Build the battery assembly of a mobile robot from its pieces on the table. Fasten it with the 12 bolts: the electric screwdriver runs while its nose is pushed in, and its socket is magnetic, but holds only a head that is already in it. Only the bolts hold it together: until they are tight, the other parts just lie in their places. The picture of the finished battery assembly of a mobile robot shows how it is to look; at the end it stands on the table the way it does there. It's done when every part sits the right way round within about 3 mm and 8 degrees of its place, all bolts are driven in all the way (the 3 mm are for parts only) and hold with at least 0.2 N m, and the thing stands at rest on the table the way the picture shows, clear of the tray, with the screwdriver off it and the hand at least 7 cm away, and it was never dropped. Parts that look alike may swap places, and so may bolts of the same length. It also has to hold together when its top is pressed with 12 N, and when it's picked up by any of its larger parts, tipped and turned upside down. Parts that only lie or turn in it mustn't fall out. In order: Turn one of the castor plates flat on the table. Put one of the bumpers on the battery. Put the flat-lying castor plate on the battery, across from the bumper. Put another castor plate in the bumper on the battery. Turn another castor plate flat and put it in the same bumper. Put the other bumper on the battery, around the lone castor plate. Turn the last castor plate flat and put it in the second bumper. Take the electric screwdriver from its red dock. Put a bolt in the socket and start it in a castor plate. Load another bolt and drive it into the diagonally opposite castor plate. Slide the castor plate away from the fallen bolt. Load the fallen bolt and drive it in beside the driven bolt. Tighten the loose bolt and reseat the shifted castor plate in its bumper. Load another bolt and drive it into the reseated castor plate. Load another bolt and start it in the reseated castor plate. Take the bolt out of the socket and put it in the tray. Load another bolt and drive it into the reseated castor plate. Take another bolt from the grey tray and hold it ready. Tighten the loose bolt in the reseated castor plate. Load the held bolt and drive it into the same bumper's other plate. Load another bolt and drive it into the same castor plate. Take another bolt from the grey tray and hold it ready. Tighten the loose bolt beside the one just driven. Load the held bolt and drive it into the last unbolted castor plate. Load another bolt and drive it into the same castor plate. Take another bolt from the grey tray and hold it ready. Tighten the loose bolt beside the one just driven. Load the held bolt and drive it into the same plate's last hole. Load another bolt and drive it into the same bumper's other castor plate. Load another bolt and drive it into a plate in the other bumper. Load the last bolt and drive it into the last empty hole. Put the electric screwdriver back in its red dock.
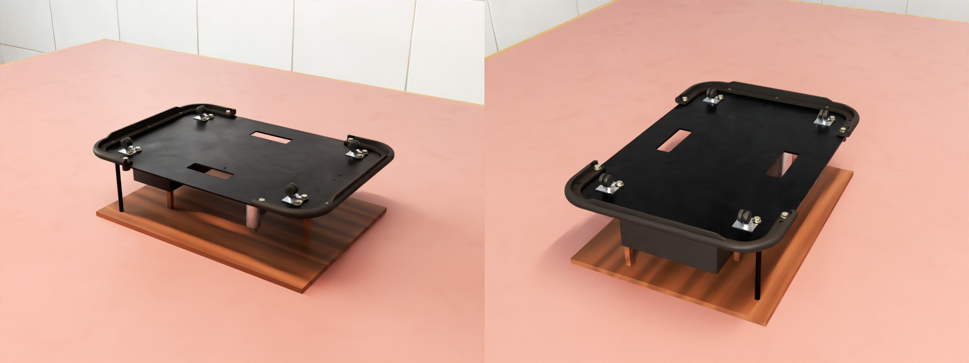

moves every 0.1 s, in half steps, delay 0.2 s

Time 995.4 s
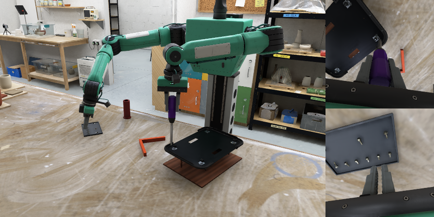C522 R399655558476597492531500405008e424561647 L510599488500600500400500509028e601533506

hold
hold
hold
hold
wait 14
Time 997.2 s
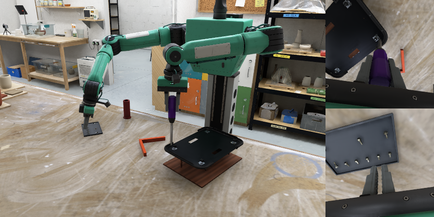C522 R399655558476597492531500405008e424561647 L510599488500600500400500509028e601533506

hold
hold
hold
hold
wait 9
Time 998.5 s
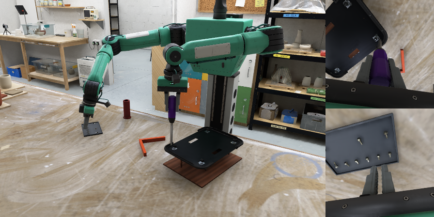C522 R399655558476597492531500405008e424561647 L510599488500600500400500509028e601533506

hold
hold
hold
hold
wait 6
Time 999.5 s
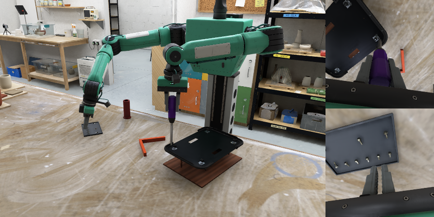C522 R399655558476597492531500405008e424561647 L510599488500600500400500509028e601533506

hold
hold
hold
hold
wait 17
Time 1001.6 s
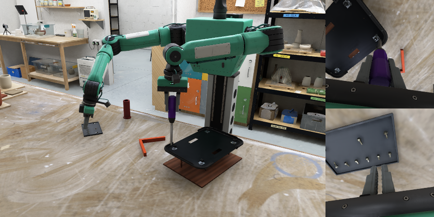C522 R399655558476597492531500405008e424561647 L510599488500600500400500509028e601533506

hold
hold
hold
hold
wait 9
